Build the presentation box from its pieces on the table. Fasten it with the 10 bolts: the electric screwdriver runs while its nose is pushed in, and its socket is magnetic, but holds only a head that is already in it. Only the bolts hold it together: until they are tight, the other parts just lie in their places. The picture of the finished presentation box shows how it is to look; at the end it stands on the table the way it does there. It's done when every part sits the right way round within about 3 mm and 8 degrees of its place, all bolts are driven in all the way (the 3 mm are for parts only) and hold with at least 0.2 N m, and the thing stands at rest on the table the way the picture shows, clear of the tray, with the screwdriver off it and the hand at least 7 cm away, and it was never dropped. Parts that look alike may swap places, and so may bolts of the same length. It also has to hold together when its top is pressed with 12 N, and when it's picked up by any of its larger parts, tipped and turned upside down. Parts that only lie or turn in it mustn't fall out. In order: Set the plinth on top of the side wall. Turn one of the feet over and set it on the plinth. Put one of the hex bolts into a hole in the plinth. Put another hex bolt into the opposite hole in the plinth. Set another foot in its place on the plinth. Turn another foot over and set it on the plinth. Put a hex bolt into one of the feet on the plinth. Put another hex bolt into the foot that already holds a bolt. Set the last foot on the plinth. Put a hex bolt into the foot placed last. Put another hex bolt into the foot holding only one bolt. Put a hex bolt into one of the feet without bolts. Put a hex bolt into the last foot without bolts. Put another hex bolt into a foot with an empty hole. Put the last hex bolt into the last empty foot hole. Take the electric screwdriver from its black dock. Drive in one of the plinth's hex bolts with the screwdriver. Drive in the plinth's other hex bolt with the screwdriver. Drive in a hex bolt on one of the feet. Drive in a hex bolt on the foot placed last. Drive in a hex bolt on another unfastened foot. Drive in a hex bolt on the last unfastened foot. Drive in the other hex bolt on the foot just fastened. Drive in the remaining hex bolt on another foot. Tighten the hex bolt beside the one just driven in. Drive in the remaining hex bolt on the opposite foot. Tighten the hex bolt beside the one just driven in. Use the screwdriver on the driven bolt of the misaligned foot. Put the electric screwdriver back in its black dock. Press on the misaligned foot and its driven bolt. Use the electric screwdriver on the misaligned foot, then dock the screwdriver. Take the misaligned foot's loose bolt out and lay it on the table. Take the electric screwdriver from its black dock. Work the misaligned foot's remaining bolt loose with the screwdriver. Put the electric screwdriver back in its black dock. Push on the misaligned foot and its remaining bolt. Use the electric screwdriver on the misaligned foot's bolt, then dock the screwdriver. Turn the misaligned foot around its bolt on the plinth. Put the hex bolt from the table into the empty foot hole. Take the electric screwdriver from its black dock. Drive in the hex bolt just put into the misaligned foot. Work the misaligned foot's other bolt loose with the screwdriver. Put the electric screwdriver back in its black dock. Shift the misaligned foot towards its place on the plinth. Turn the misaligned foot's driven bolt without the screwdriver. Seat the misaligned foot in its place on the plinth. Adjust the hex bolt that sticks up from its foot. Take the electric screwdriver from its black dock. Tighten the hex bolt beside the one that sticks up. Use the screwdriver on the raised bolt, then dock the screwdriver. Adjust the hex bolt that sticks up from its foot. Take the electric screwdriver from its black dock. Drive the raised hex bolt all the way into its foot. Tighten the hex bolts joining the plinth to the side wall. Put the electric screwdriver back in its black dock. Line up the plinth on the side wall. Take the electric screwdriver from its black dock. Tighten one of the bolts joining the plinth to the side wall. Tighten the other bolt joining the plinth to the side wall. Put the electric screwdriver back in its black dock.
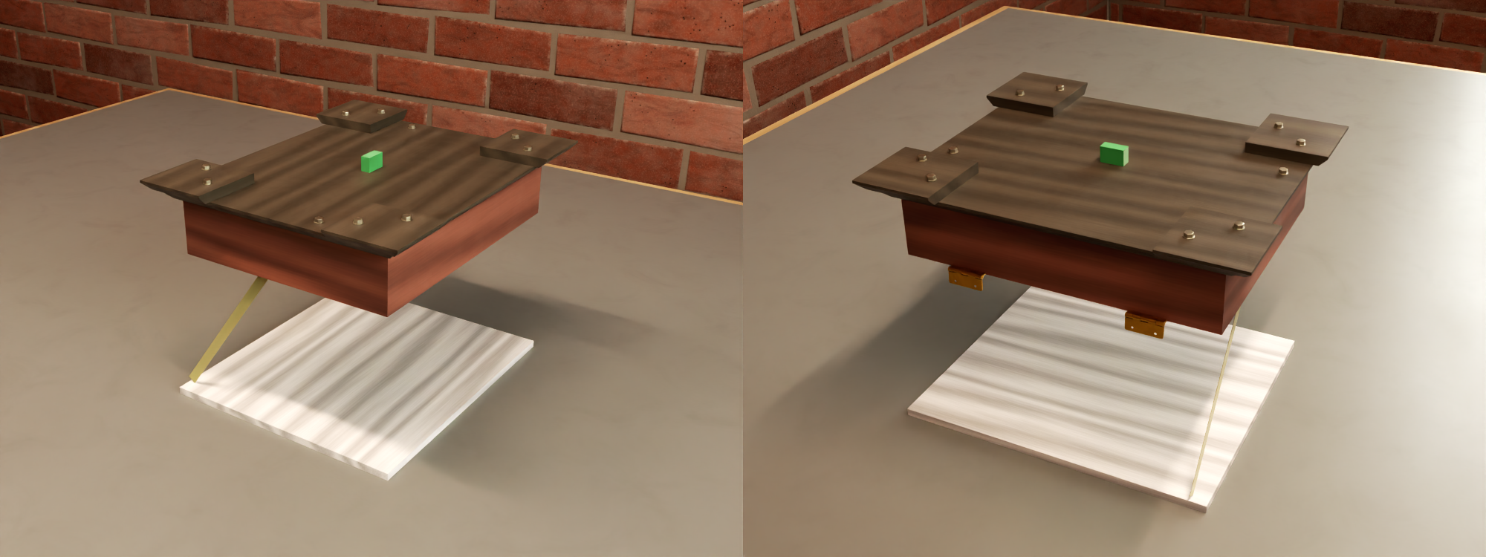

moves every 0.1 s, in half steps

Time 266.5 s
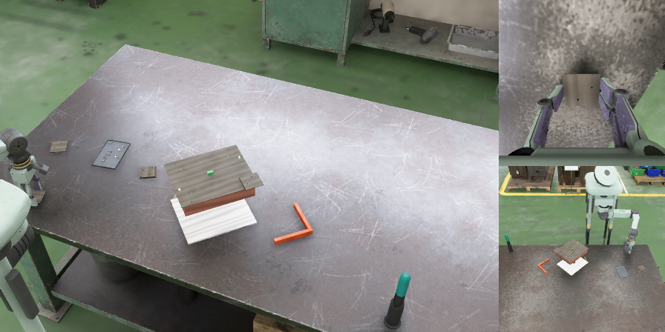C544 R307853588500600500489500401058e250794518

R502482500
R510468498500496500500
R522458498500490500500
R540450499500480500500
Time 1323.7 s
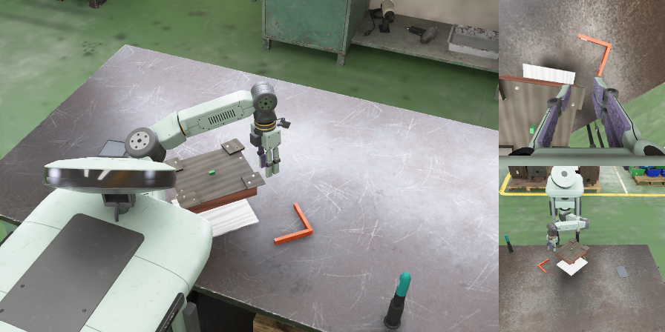C544 R507796565505599490557489418038e421763546

R426504578500504498500e457484483
R426502578
R424502580500502498500
R426502580498504498500
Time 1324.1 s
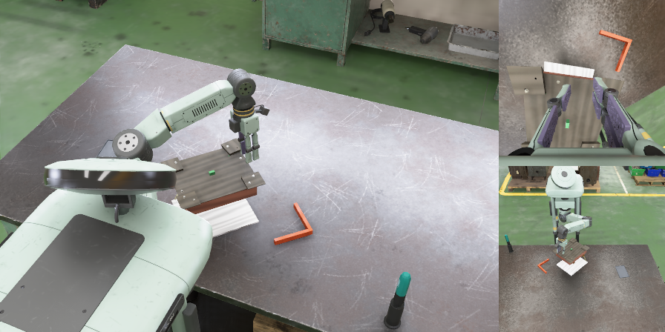C544 R492797582506599489555488417038e413762543

R428504577
R433504572500504500500
R442506563
R454508551500502498500e498498498
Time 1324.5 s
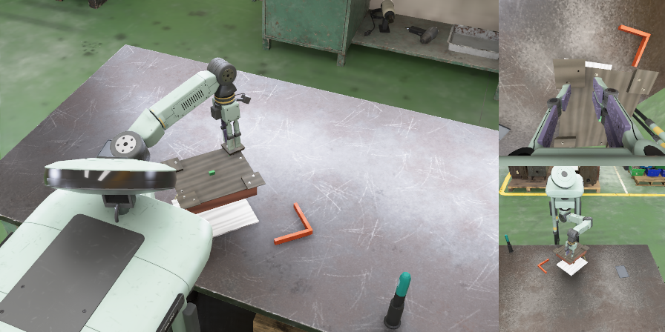C544 R479798595507599488552486416038e412764544

R469508534
R485506517502502500500e497486494
R495504507
hold
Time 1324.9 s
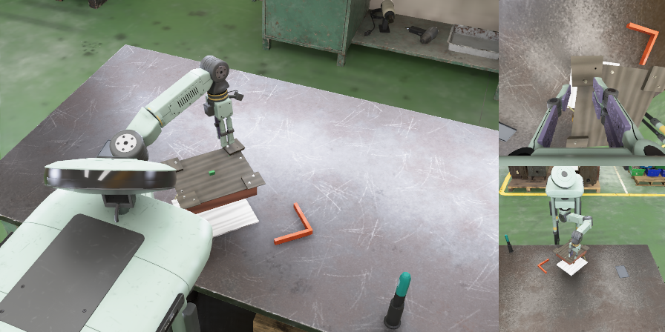C544 R473799601508599488551486415038e411762543

hold
hold
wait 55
R500502500498500500500
R498506500498500498500
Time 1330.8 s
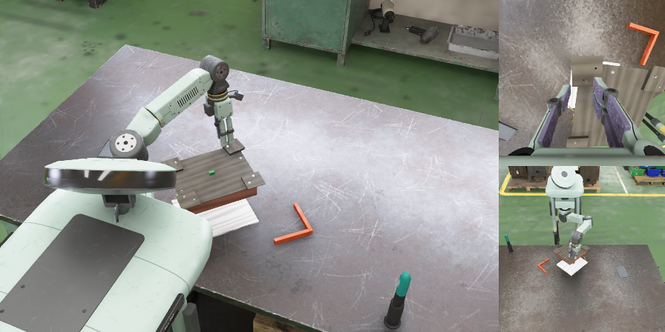C544 R473799601508599488551486415038e412762543

R498512500498498498500
R498516500495498497500
R500516502
R500516502496500499500
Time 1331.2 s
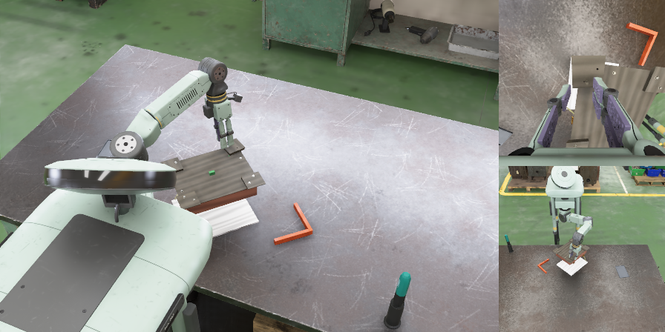C544 R473802602509598485552482416038e411764543

R500512502498500498500
R500508500
R500506500
R500506500
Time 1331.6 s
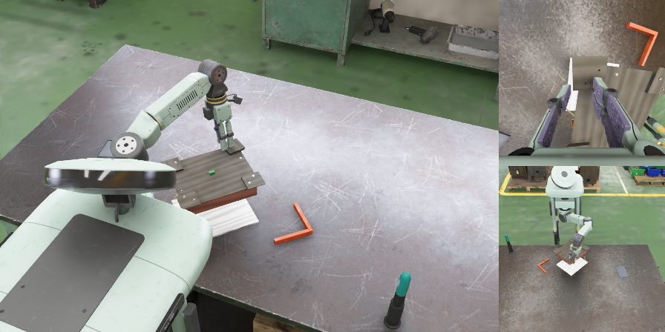C544 R473804602510598484552481416038e411765544

R500506500
hold
hold
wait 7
R500500500500500500462
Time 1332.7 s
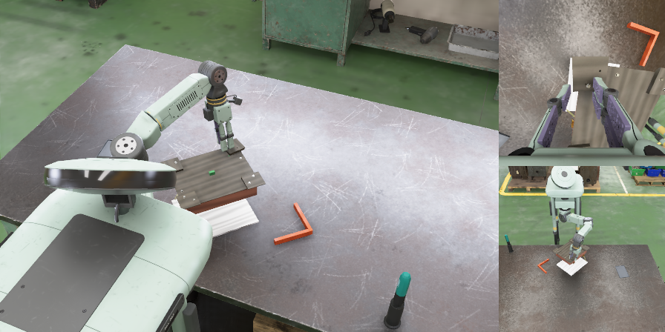C544 R473805602510598484552481416038e411766544

hold
hold
hold
hold
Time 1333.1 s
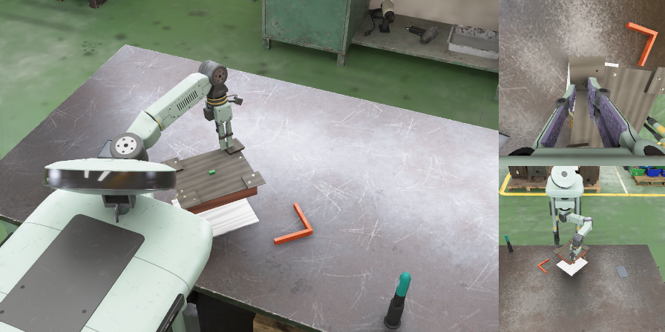C544 R474804601510598484551481416014e411765544

hold
hold
R496508503
hold
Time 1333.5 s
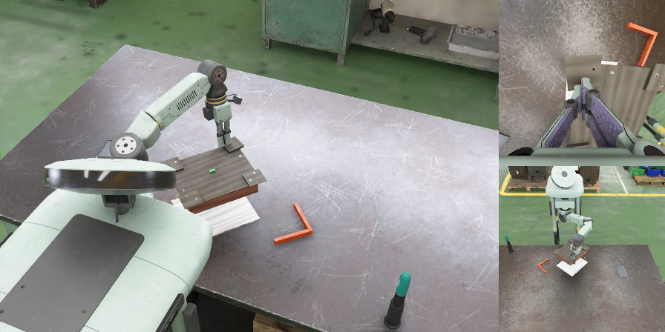C544 R473804602511598484551481416000e411765544

hold
hold
hold
hold
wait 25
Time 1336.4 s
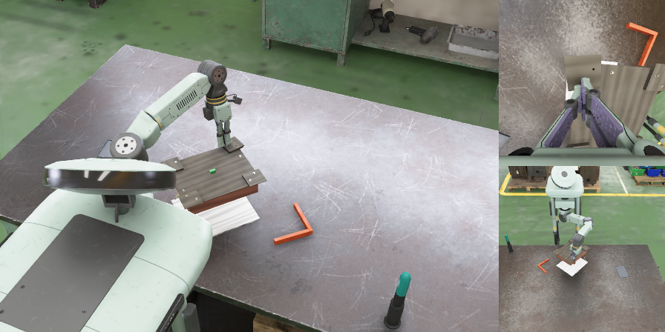C544 R473804602511598484551481416000e411765544

hold
hold
hold
hold
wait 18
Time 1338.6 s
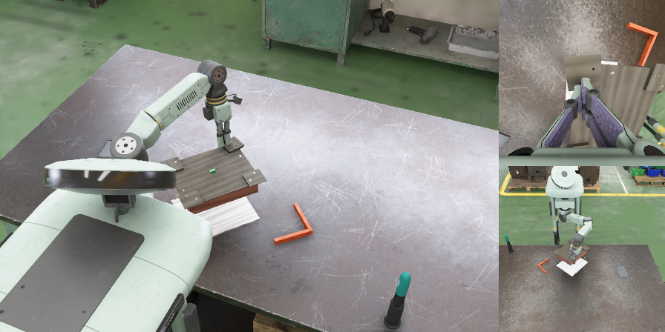C544 R473804602511598484551481416000e411765544

hold
hold
hold
hold
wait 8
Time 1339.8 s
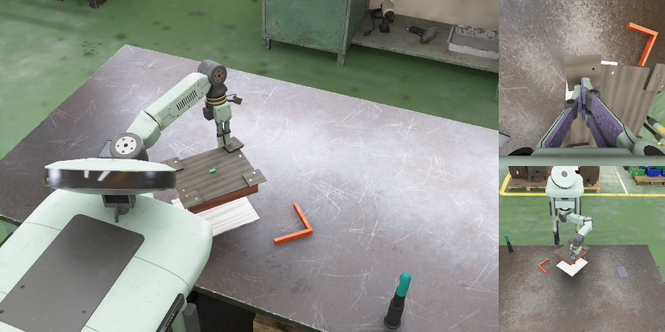C544 R473804602511598484551481416000e411765544

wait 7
R500504502
R500502500500500500500
hold
R500502500
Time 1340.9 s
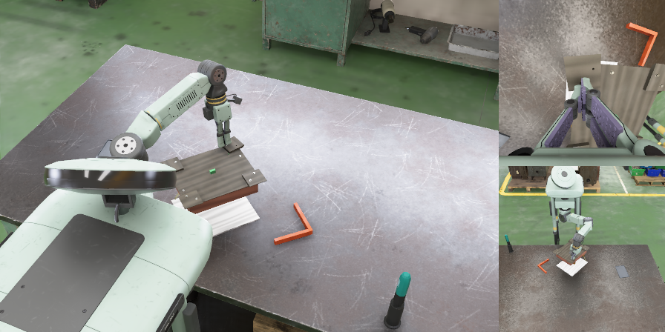C544 R473804602511598484551481416000e411765544

hold
hold
hold
hold
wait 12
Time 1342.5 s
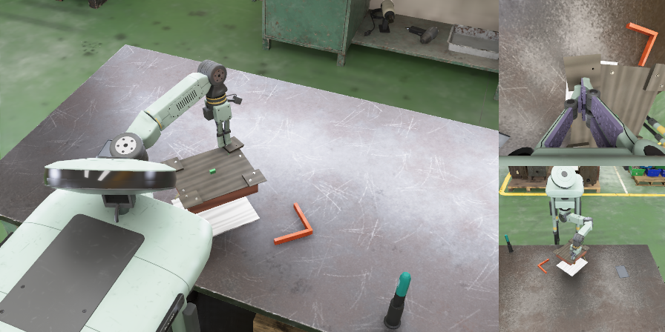C544 R473804602511598484551481416000e411765544

hold
hold
hold
hold
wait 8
